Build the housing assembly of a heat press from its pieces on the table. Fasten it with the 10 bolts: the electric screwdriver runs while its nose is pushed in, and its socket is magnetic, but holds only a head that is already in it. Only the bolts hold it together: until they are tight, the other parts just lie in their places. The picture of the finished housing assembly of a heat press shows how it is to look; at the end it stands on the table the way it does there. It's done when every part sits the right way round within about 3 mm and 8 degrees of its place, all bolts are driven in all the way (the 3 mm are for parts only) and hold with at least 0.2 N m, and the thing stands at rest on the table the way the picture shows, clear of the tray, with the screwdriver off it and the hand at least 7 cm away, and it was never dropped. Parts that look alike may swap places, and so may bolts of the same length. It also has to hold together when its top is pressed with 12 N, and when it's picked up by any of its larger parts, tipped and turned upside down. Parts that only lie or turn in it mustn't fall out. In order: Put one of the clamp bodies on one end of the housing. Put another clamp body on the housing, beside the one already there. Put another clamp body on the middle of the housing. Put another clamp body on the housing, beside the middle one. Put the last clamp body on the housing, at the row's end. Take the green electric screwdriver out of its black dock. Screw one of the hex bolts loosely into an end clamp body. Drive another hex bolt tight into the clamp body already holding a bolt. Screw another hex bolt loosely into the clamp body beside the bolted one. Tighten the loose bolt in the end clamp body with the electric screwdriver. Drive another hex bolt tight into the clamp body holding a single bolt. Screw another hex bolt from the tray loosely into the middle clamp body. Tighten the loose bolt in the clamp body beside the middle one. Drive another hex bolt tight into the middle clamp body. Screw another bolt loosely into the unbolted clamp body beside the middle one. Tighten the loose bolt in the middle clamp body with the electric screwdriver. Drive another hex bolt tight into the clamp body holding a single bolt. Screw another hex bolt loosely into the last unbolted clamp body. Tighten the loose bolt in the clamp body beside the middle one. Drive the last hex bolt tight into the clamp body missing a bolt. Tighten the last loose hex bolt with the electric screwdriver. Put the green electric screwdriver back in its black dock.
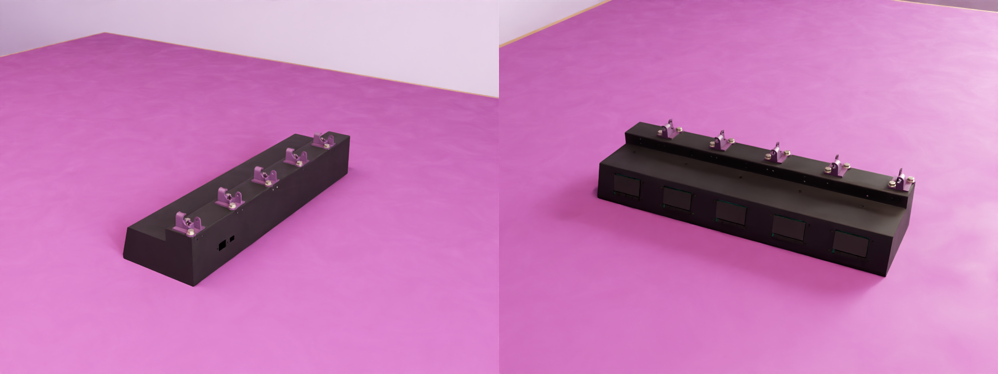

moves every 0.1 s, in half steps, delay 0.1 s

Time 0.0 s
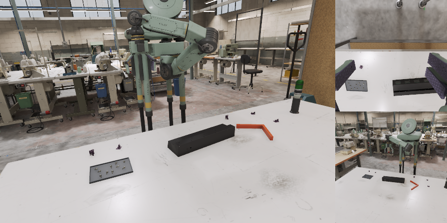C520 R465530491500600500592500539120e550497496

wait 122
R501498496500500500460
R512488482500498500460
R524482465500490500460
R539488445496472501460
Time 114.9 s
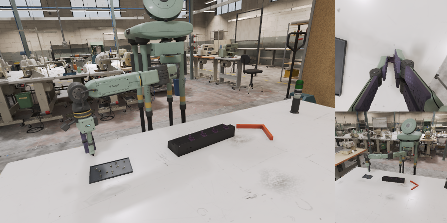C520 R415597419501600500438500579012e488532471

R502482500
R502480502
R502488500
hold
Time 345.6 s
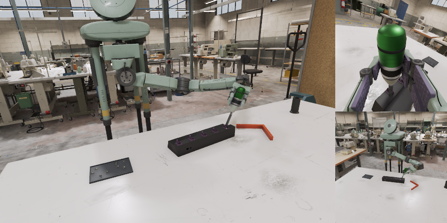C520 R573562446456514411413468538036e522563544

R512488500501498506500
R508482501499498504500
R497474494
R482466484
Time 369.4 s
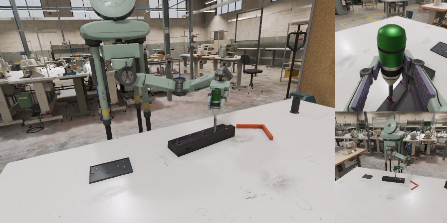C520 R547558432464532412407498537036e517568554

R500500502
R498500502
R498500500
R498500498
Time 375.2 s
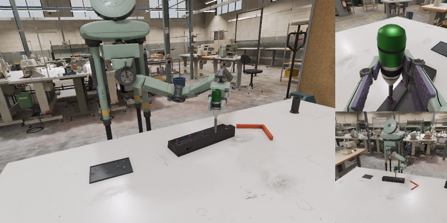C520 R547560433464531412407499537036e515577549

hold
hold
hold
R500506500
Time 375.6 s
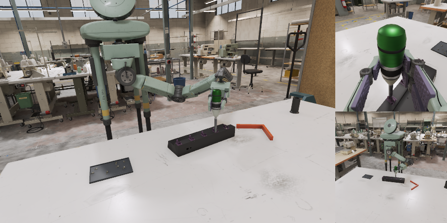C520 R547560432464532412407499537036e515577549

hold
hold
R500506498
hold
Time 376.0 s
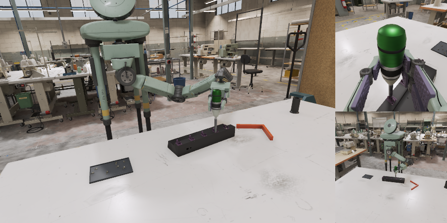C520 R547560432464531412407499537036e515577549

hold
R500500500
R500496500
hold
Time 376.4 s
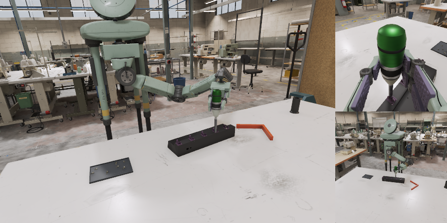C520 R547560432464532412407499537036e515577549

hold
hold
hold
hold
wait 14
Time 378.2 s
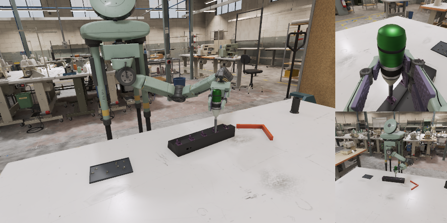C520 R547560432464532412407499537036e515577549

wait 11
R495498493505500495500
R488498485513500490500
R483500480518500486500
R481502478520500483500
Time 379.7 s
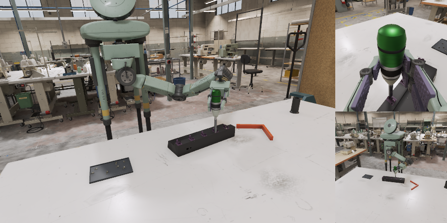C520 R546560431465538414407500537036e517574549

R481502478520500483500
R481504478520500483500
R481504478518500484500
R483502480516500484500
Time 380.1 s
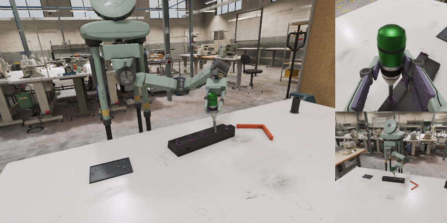C520 R542561426472555422408506538036e521564547

R486500484513500488500
R491496489509500493500
R493490493507500495500
R493484495
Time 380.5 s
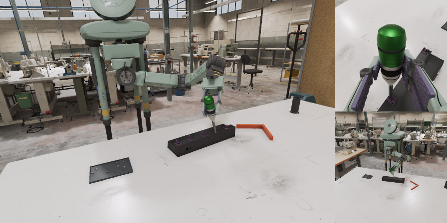C520 R539561422477565428408511539036e523557544

R507478505496500502500
R529474521487500510500
R549472536480500517500
R558470547475500521500
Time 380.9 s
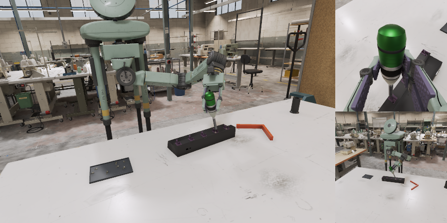C520 R541557423476563426408510538036e523556544

R565474552473500522500
R562480546473500522500
R551492536478500519500
R540500529484500514500
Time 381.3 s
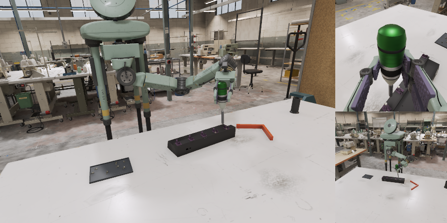C520 R555552434467542416407502538036e520564547

R520502516491500507500
R507500505
hold
hold
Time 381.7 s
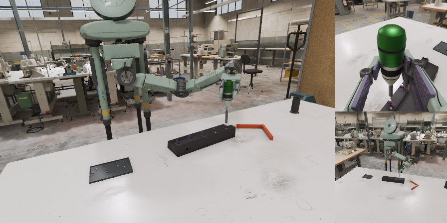C520 R560552438464533413407499538036e519568546

hold
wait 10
R500500500
R500504502
R500508502
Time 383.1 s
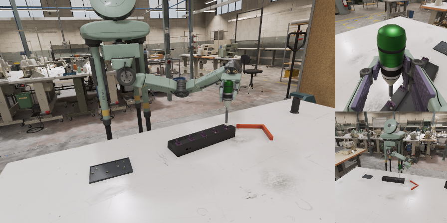C520 R560552438464533413407499537036e519568546

R500510502
R500510502
R501508504
R502508504
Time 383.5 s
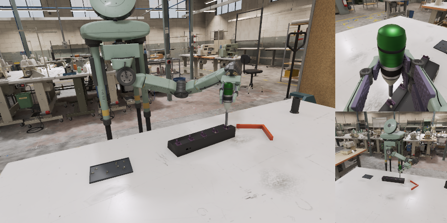C520 R560555438464533413407499537036e519569547

R502508502
R500508500
R500508500
R500506500
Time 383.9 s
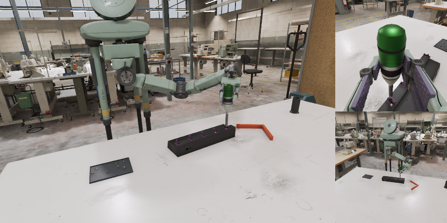C520 R561557438464533413407499538036e519570547

R500506500
R500506500
R500504502
R500504502
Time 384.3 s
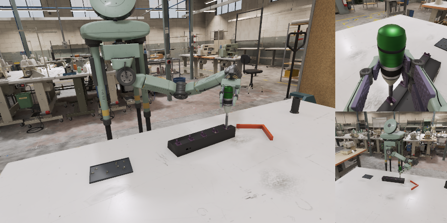C520 R561559438464533413407499537036e518571547

R500504502
R500504500
R500504500
R500506500
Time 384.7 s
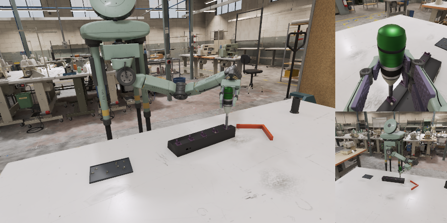C520 R561559439464533412407499537036e518572547

R500504500
hold
R500506500
hold
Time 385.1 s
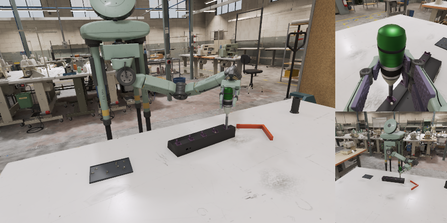C520 R561560439464533412407499537036e518572547

R500506498
R500508498
hold
hold
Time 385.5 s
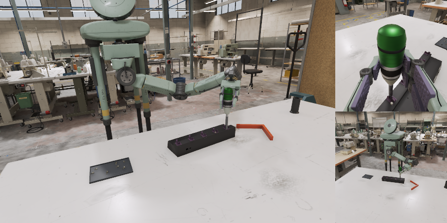C520 R561560439464533412407499537036e518572547

R500506500
hold
hold
hold
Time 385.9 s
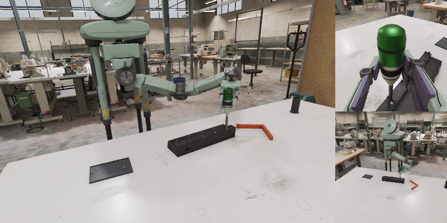C520 R561560439464533412407499537036e518572547

R500508500
hold
hold
hold
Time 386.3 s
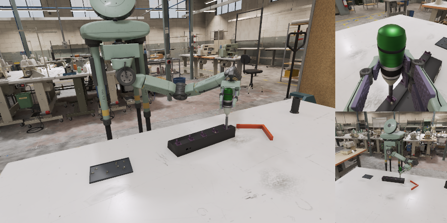C520 R561561439464532412407499537036e517573547

hold
hold
hold
hold
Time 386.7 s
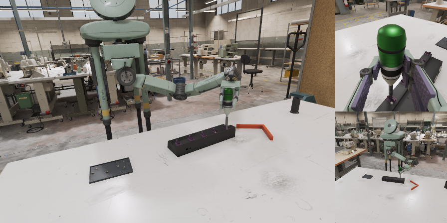C520 R561561439465533412407499536036e517573547

hold
hold
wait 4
R500502500
R500496500
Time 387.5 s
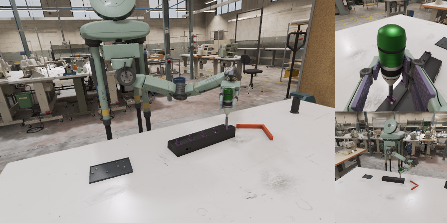C520 R561561439464532412407499537036e517572547

hold
hold
hold
hold
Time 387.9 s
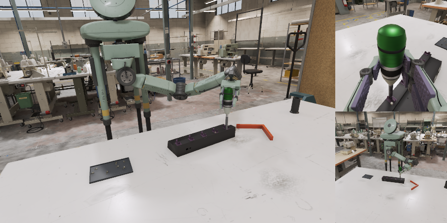C520 R561560439464533413407499537036e518572547

hold
hold
hold
hold
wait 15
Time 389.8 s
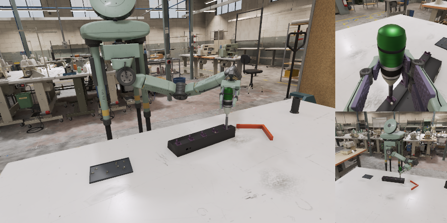C520 R561560439464533412407499537036e518572547

hold
hold
hold
hold
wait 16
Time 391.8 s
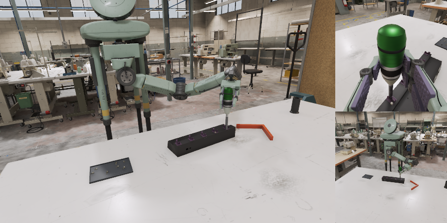C520 R561560439464533412407499537036e518572547

R498498498502500500500
R493498491509500493500
R486500484515500488500
R482500482518500484500
R481500480520500483500
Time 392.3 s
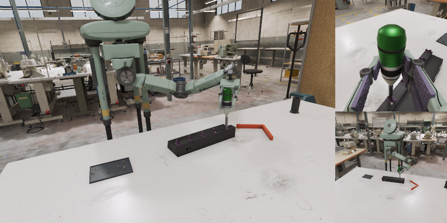C520 R559560437466540415407501537036e519569547

R481502478520500483500
R481502478520500483500
R483502478518500484500
R486502482516500486500
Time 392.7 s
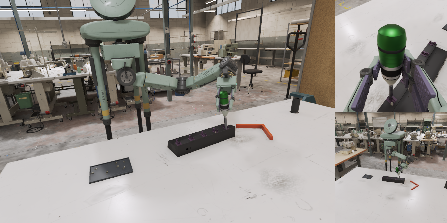C520 R555561432473557422408508538036e521561546

R488498487513500490500
R491494491507500493500
R491490491503500496500
R487486492503502496500
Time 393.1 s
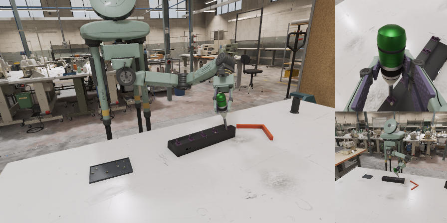C520 R553561428478566429409512539036e523556544

R473486497503506492500
R456490502502512482500
R440496506505528463500
R429502509508542451500
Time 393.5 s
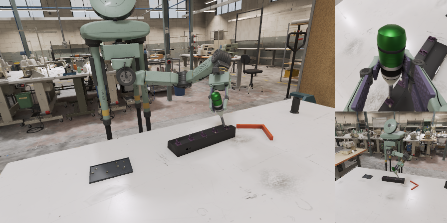C520 R547559427481570431412518543036e523553545

R421508510511546446500
R414512509513550446500
R416512509514552448500
R416514507516554452500
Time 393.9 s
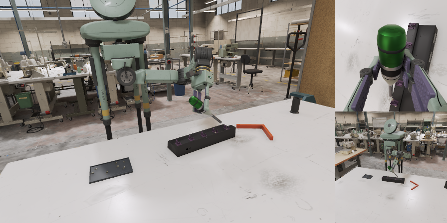C520 R529561429490581442445544571036e524548547

R414516505518554453500
R412518505520556455500
R410518505521558457500
R410516505523558461500
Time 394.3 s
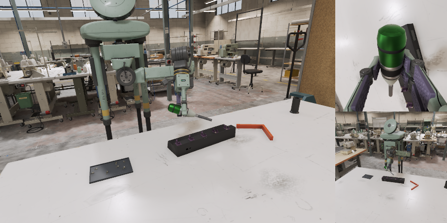C520 R510565430501590456497544590036e525539542

R408518506525560462500
R410520507526558464500
R410520507528560468500
R408520508532562470500
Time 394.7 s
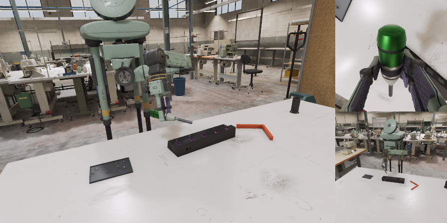C520 R490570432512595471547521586036e526527528

R412520507533560472500
R412520507535562475500
R414522507538562479500
R418526506538560481500
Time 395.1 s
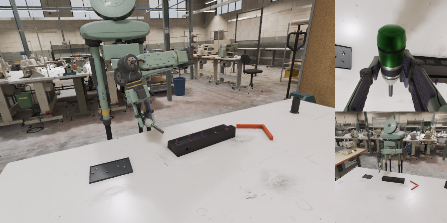C520 R471575433523596487583487555036e521516505

R418526506538558483500
R420524506538558485500
R434524504535548489500
R446524505527538492500e443484433
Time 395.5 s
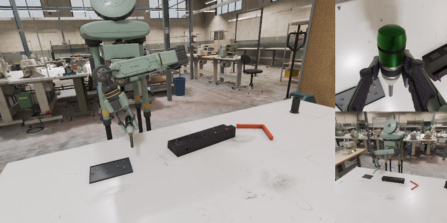C520 R453581435534594503594466506036e509513479

R464524503514520496500
R476518501504506499500
R488510502
R496502501
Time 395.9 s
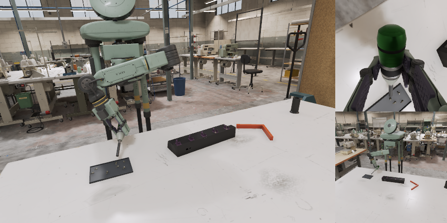C520 R444586435539592509591463484036e500513468

R500498500
hold
hold
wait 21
R499502492
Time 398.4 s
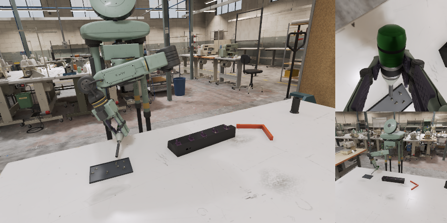C520 R444587435538592509592463485036e500513468

R499506480500498500500
R499510476
R499510480500498500500
R500506488
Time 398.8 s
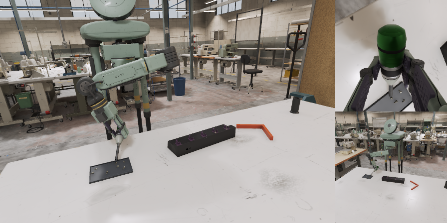C520 R443588432538592509592463486036e499514466

hold
R500500500
hold
hold
hold
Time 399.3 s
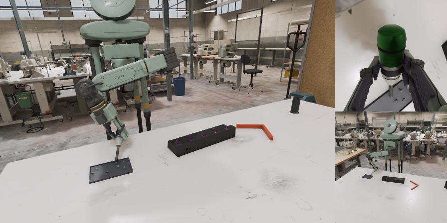C520 R444590430538592509592463487036e499515466

R500498498
R498498496
R497498494
R499498496
R501498496
